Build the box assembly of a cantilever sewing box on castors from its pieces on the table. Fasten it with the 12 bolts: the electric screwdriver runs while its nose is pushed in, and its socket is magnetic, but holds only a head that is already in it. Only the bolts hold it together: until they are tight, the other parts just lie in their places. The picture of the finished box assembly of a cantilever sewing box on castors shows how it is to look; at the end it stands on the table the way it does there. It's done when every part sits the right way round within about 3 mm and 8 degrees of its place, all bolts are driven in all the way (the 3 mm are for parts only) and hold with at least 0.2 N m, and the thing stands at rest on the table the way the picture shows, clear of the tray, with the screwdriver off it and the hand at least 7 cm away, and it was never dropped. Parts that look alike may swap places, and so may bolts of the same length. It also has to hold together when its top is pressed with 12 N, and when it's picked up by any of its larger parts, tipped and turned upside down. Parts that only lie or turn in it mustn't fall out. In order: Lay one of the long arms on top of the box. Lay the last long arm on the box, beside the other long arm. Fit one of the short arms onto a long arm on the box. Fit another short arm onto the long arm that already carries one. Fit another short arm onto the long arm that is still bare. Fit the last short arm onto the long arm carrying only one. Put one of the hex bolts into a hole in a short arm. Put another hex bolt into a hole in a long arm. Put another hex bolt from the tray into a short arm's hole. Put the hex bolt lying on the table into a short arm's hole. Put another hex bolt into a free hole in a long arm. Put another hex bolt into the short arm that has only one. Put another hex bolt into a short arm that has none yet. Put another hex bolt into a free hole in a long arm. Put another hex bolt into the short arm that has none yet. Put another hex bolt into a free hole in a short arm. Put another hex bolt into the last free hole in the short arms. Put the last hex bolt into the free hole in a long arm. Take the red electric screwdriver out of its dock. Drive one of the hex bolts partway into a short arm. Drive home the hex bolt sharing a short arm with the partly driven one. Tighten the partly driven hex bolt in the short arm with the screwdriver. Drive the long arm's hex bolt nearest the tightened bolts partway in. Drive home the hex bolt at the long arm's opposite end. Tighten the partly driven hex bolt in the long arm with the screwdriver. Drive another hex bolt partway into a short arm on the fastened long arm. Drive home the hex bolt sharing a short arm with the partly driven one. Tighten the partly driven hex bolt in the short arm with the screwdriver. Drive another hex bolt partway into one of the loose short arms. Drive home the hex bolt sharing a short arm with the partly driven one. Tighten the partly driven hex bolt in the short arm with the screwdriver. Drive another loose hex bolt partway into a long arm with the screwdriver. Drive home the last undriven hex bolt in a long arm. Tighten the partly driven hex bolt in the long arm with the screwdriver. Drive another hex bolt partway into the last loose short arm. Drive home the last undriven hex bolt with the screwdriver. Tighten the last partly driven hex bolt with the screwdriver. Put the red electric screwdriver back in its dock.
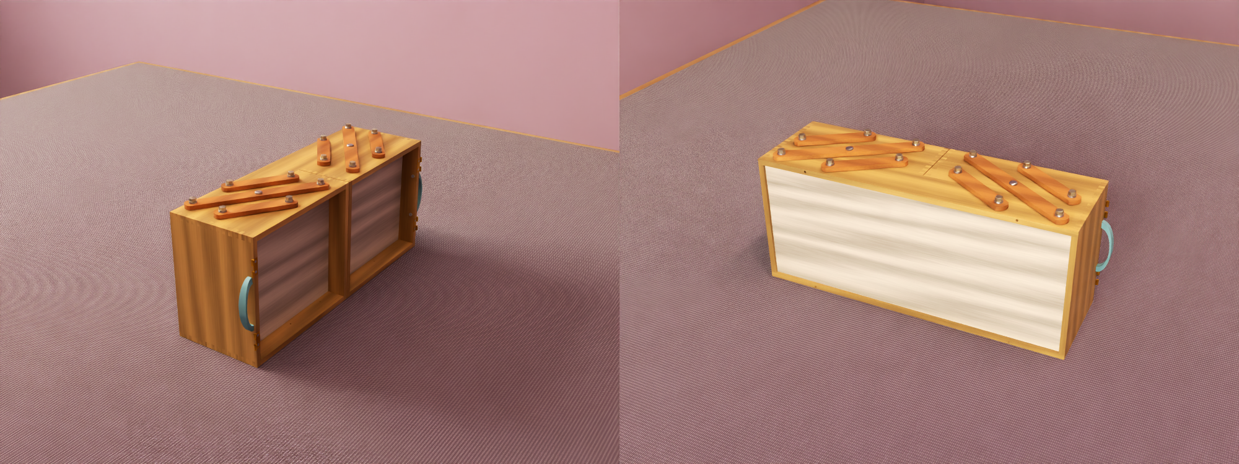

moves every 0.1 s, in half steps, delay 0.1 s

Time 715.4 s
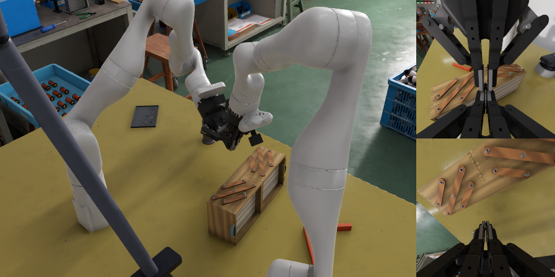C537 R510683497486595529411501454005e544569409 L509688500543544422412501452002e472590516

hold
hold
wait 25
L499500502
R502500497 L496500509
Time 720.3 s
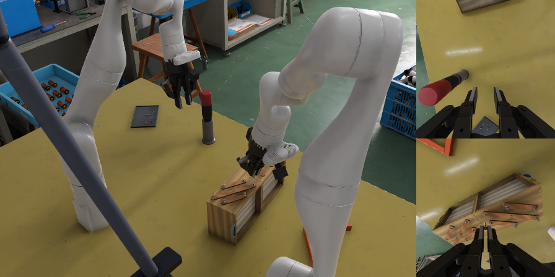C537 R523689472486595529411501454005e548563390 L471684554510599487424499434030e458572493

L437500585524486518500
L438504584523486515500
L439512579521488516500
L443526578517488513500
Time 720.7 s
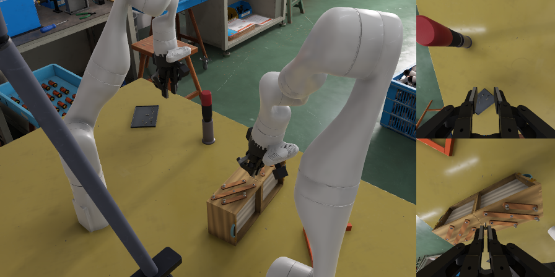C537 R523689472486595529411501454005e548563390 L458684572499600505431502428030e462575495

L446540574514486511500
L448552568510486510500
L450562562508488509500e534550561
L450568562508488509500
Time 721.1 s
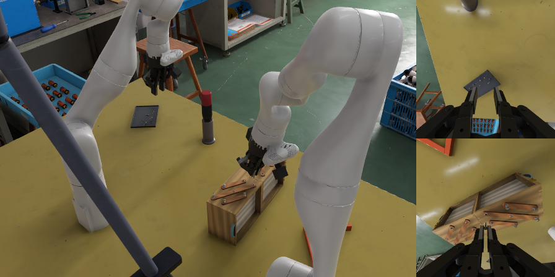C537 R523689472486595529411501454005e548563390 L447691587489598514438504422030e468582505

L451570564507488508500
L456570564504490505500
L458570561501490506500
L462568554501492506500
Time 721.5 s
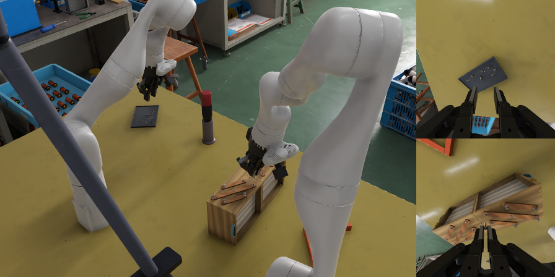C537 R523689472486595529411501454005e548563390 L436705600482597516444503417030e473594521

L466564545502492504500
L473556532503494502500
L485544519
L495530506
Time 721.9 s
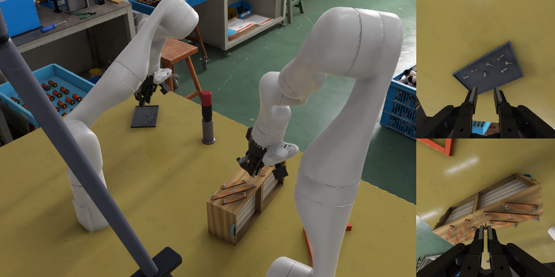C537 R523689472486595529411501454005e548563390 L429719610478596515449502414030e473606534

L499516502
hold
hold
hold
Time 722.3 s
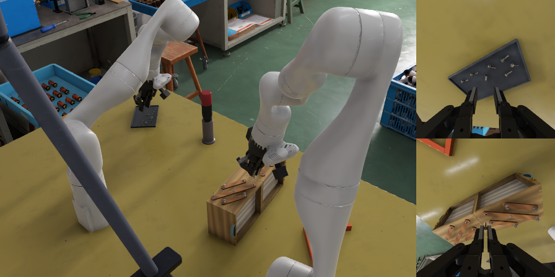C537 R523689472486595529411501454005e548563390 L428723611478596515449502414030e473608536

hold
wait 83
L500500500500500500481
R500502500
R499504502 L500502500
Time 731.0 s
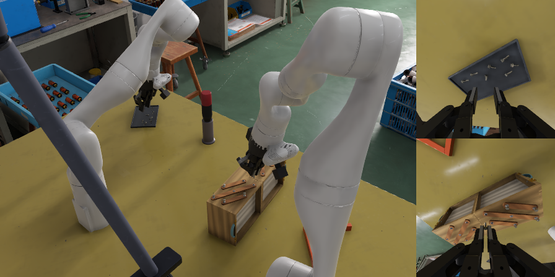C537 R523689472486595529411501454005e548563390 L428723611478596516449502414030e473608536

R499508502 L500506500
R499508502498500499500 L498512499500502500500
R500510500 L498518499
R497508500 L500520500500502500500
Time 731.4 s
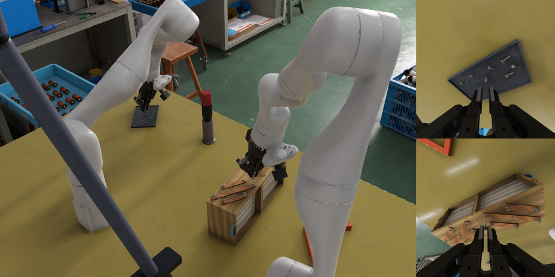C537 R523690472486595528411501454005e548563392 L428725611478596516449502414011e473608536

R498506499 L503520500500504500500
R498504499 L501516498
R500502500498500499500 L500512497
L498508499
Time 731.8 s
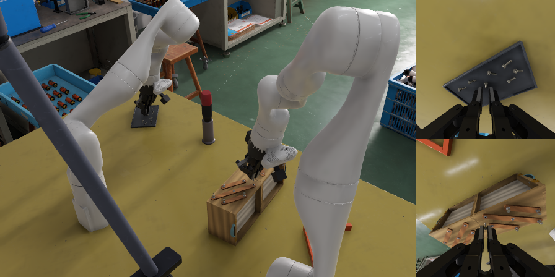C537 R523692472486595528411501454005e548564393 L429728611478596516447502415011e473610537

hold
L500502500
hold
L500502500500500500496
Le506508499
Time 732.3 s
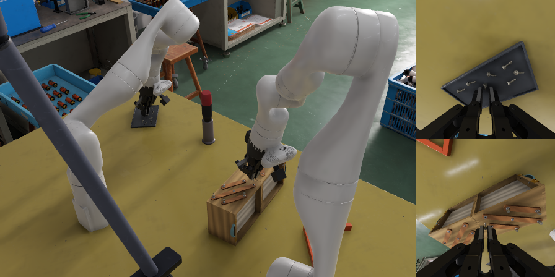C537 R522692472487595527411501454005e548564393 L428729611478596516447502415011e473610538

hold
hold
hold
hold
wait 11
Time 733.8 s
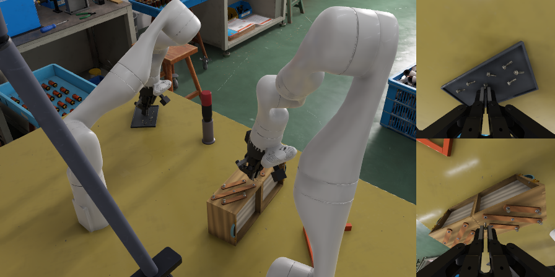C537 R522692472487595527411501454005e548564393 L428729611478596516447502415003e474611538

hold
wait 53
R501504498
R501510498
R501514498
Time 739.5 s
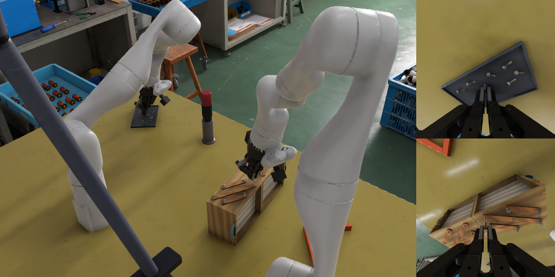C537 R523692472487595527411501454005e548564393 L428729611478596516447502415003e474611538

R500514500
R500514500
R500516497
R500510497
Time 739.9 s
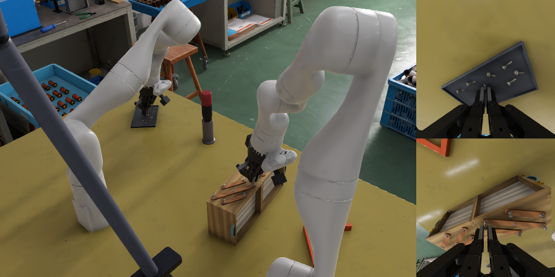C537 R523695472487595527411501454005e548564395 L428729611478596516447502415003e474611538

R500504500
hold
hold
hold
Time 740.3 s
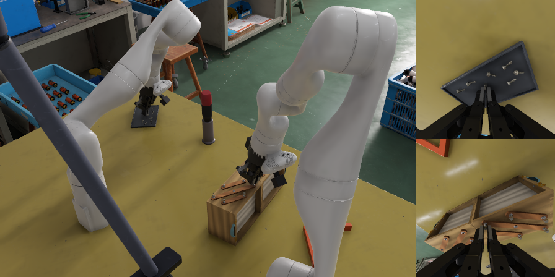C537 R523696472487595527411501454005e548565396 L428729611478596516447502415003e474611538

hold
hold
hold
hold
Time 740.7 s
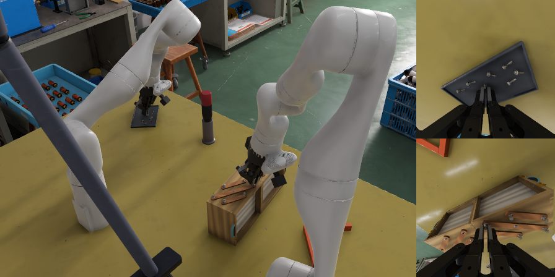C537 R523696472487595527411501454005e548565396 L428729611478596516447502415003e474611538

hold
hold
hold
hold
